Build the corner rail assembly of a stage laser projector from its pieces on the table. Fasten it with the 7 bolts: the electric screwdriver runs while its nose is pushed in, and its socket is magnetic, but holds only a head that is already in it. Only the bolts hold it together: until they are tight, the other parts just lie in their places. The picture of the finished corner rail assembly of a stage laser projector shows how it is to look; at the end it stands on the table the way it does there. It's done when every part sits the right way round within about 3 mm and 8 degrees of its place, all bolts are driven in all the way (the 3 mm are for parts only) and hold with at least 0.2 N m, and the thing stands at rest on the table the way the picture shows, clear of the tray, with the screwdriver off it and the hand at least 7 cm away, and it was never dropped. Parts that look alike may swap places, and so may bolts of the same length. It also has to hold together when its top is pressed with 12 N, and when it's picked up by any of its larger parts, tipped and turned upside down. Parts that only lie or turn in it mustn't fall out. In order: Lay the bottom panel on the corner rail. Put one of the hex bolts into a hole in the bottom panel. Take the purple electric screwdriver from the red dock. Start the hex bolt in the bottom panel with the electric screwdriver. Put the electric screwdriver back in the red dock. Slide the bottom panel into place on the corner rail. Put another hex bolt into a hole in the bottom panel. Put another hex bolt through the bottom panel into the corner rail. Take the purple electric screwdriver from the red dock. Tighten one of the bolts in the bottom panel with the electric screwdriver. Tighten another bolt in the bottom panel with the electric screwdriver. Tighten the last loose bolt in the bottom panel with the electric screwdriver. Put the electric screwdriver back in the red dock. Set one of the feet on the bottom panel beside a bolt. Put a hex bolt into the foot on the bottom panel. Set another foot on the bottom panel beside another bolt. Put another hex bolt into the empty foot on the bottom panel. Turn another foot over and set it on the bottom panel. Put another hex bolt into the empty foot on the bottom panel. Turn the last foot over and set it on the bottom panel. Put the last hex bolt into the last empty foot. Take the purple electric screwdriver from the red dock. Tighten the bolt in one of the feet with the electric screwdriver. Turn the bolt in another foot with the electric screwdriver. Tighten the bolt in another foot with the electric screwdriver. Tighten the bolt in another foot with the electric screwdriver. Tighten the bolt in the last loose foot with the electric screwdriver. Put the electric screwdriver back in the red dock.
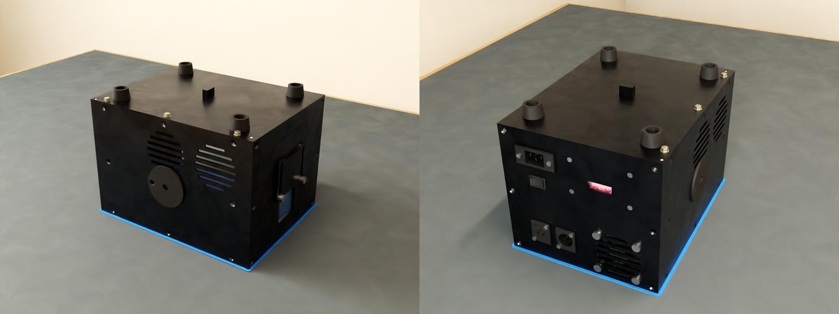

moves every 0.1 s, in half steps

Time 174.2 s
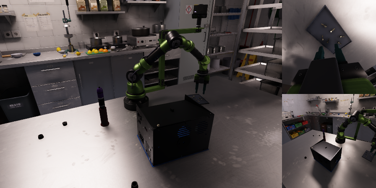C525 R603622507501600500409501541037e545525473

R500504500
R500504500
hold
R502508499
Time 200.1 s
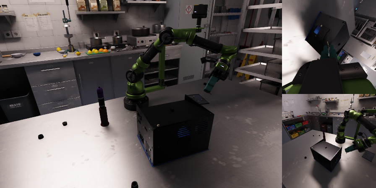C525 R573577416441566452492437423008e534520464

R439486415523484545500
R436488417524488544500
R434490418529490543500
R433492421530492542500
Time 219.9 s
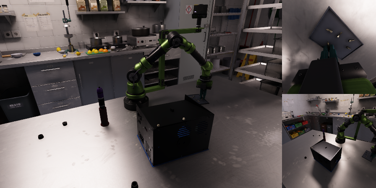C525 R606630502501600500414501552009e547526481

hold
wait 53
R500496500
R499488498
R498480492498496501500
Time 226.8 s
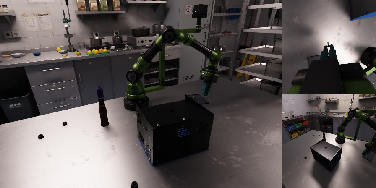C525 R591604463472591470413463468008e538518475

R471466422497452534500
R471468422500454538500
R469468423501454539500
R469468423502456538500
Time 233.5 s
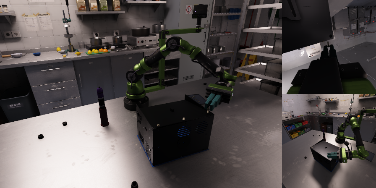C525 R562578382434520428574499432008e544530462

R500508500
R500510500
R500508500
R500506500
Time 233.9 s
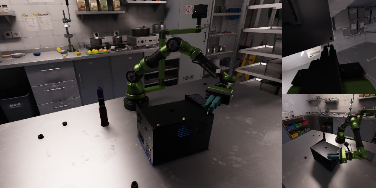C525 R562580382434520428574499432008e544530462

R500506500
R500506500
R500506500
hold
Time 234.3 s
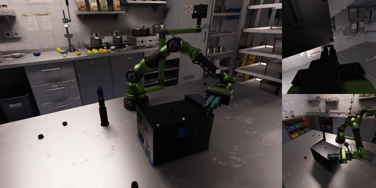C525 R562580382434519428574499432008e545531462

hold
hold
hold
hold
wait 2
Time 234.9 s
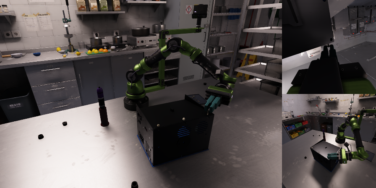C525 R562580382434519428574499432008e545531462

R499504498
hold
R496504498
hold
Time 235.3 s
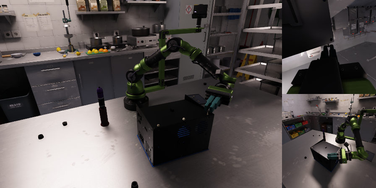C525 R562580382434520427574499433008e545530462

hold
hold
hold
hold
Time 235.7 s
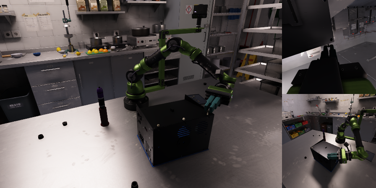C525 R562580382434520428574499433008e544530462

hold
hold
hold
hold
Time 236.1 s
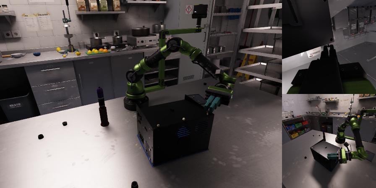C525 R562580382434519428574499433008e545530462

R499504498
R502502499
R503502501
hold
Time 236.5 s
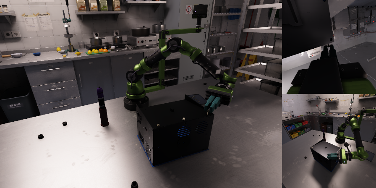C525 R562580382434520428574499432008e545531462

R505504501
hold
hold
hold
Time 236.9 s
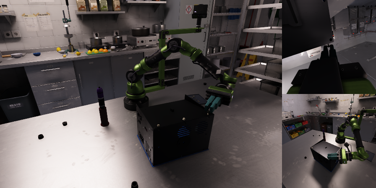C525 R562580382433519428573499432008e545531462

hold
hold
hold
hold
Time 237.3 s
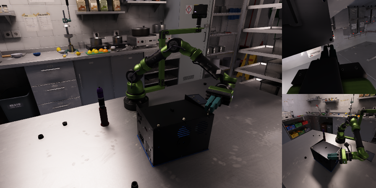C525 R562580382433519428573499432008e545531462

R504504502
R502504503
R499504503
hold
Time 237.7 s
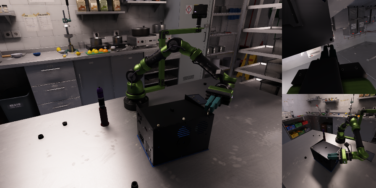C525 R562580382434519427574499433008e545531462

R497502499
R496502500
R495502499
hold
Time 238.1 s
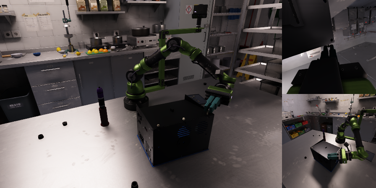C525 R562581382434520427574499433008e544530462

hold
hold
hold
hold
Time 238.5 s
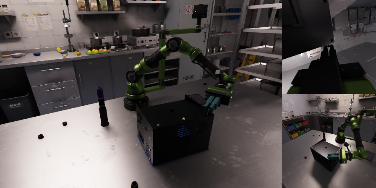C525 R562581382434520427574499433008e544530462

hold
hold
R500500500
hold
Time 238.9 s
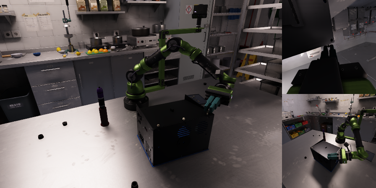C525 R562581382434520428574499432008e545530462

R500502500
R500504500
R500506500
hold
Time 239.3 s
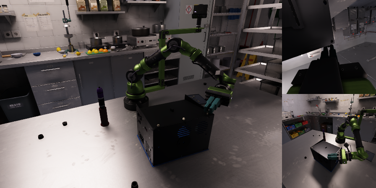C525 R562581382434520428574499432008e545531462

R500502500
hold
hold
hold
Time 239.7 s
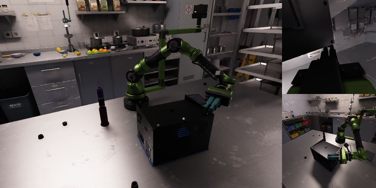C525 R562582382434520428574499432008e545531462

hold
hold
hold
hold
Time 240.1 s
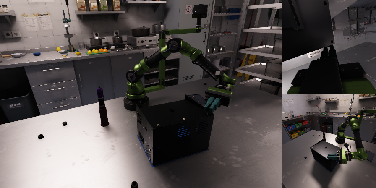C525 R562582382434520428574499432008e545531462

hold
hold
hold
hold
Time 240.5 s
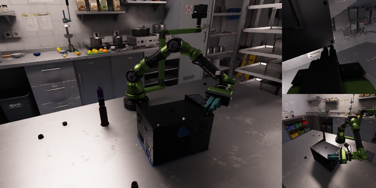C525 R562582382434520428574499432008e545531462

hold
hold
hold
hold
hold
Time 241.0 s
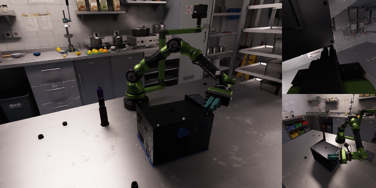C525 R562582382434520428574499432008e545531462

hold
hold
hold
hold
